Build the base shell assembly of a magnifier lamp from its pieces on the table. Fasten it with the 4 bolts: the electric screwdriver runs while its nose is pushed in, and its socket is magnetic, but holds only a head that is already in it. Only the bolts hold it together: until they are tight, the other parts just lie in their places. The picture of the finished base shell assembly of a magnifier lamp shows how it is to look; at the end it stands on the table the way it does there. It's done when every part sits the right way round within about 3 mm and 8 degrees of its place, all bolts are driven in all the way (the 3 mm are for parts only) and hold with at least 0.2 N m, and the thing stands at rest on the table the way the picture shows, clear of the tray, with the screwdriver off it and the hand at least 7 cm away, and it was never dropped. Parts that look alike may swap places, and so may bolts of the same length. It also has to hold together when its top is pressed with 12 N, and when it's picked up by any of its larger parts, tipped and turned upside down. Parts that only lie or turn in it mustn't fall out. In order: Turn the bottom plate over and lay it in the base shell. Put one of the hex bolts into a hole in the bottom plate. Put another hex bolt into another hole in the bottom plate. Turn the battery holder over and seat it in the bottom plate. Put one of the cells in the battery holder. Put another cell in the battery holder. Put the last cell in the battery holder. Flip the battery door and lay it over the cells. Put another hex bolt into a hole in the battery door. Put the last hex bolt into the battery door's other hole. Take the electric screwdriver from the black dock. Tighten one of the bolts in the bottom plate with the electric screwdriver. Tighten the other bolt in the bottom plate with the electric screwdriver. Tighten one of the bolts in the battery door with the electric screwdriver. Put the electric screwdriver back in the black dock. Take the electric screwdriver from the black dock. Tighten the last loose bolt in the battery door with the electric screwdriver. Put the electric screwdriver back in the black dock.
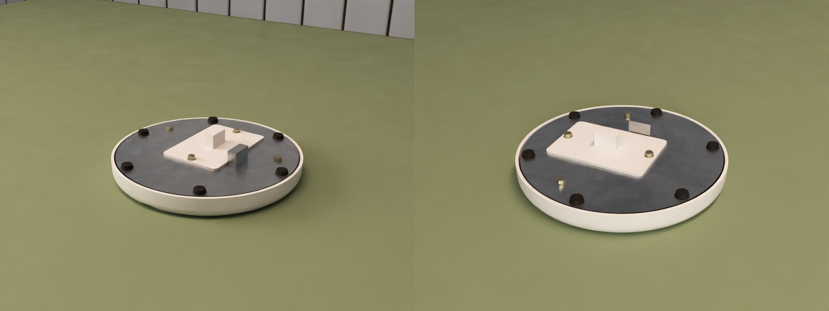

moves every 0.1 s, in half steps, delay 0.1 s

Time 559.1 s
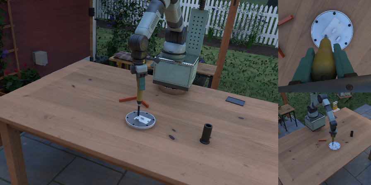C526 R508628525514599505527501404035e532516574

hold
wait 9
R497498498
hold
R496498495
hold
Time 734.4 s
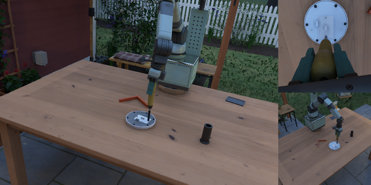C526 R519629516487599505534500594035e532517574

R500500500500510500500
R500500500500514500500
R502502501500514500500
R502502501500514500500
R502500501500514500500
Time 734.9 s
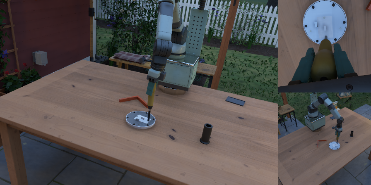C526 R519630516488599506541500591035e533517573

R500500500500514500500
R500500500500514500500
R500502500500514500500
R502500501500514500500
R502500501500514500500
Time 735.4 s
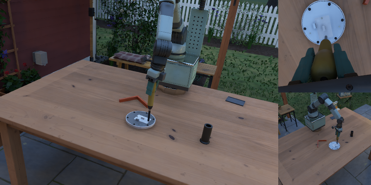C526 R520630516488599508554500584035e534518572

R500500500500514500500
R500500500500514500500
R500502500500516500500
R503500500500516500500
R503500500500514500500
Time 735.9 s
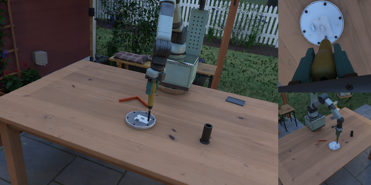C526 R520630516489599509565500576035e534518572

R502500501500514500500
R500500500500514500500
R500500500500514500500
R500502500500514500500
R500500500500514500500
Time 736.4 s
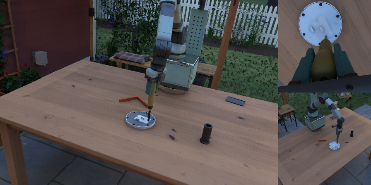C526 R520630516490599511574500567035e535518571

R500500500500514500500
R500500500500514500500
R502502501500514500500
R503500500500514500500
R503500500500514500500
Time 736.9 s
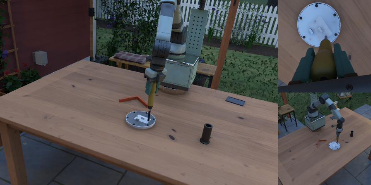C526 R520630516492599512582500557035e536519570

R500500500498514499500
R500502500498516499500
R500500500498516499500
R501500498500514500500
R501500498500514500500
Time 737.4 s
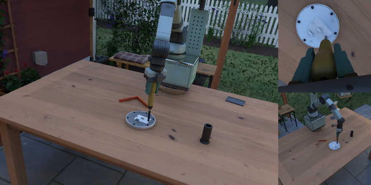C526 R520630516493599513589500546035e536519570

R501500498500514500500
R502500501498514499500
R502500501498514499500
R501500498498514499500
R501500498500514500500
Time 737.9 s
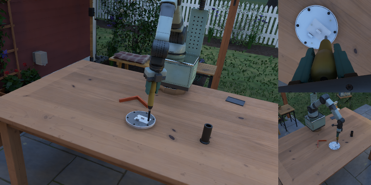C526 R520630516495599513594500535035e537519570

R501500498498514499500
R501500498498514499500
R501500498498514499500
R503500500498514499500
R503500500498514499500
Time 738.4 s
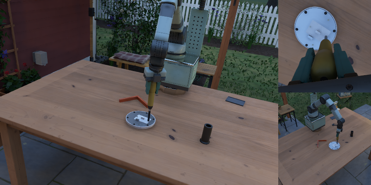C526 R521630516496599514597500523035e537520569

R501500498498516499500
R501500498498516499500
R501500498498514499500
R501500498498514499500
R501500498498514499500
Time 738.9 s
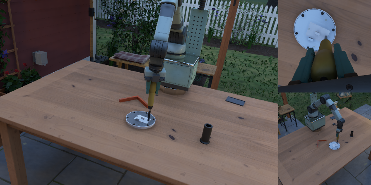C526 R521630516498599515600501509035e538520569

R501500498498514499500
R501500498498514499500
R501500498498510499500
hold
hold
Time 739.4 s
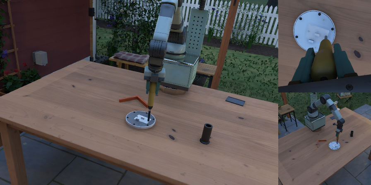C526 R521630516500599515600501498035e538520568

hold
hold
hold
hold
hold
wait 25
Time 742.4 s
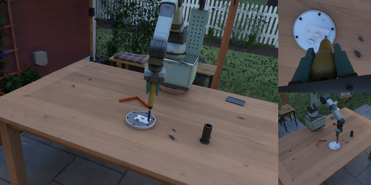C526 R521630516500599515600501498035e538520568

hold
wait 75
R500500500498502499500
R500502500498504499500
R501502498498508499500
R501500498498510499500
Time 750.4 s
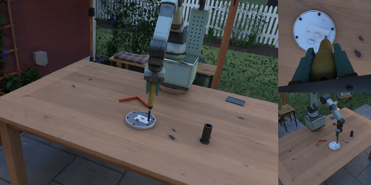C526 R521630516500599515600501496035e538520569

R501500498498510499500
R501502498498510499500
R501502498498510499500
R500500500498510499500
R500500500498510499500
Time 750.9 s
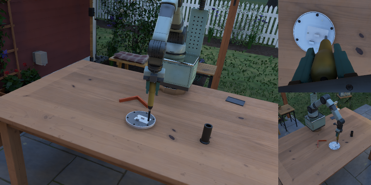C526 R521630516501599515599501487035e538520568

R501502498498510499500
R501502498498510499500
R503500500497508500500
R502500501497508500500
R501502498498510499500
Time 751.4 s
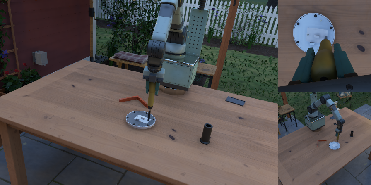C526 R521630516502599514598501479035e538520568

R498500499498510499500
R501500498498510499500
R501502498498510499500
R501502498498510499500
R501500498498508499500
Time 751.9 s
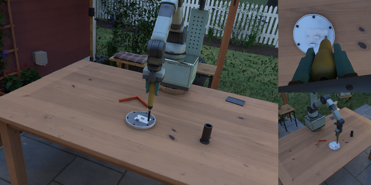C526 R521630516504599514595501470035e538520568

R500500500498506499500
hold
hold
hold
hold
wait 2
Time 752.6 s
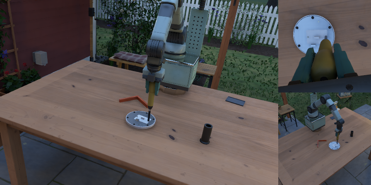C526 R521630516504599514594500467035e538520568

hold
hold
hold
hold
hold
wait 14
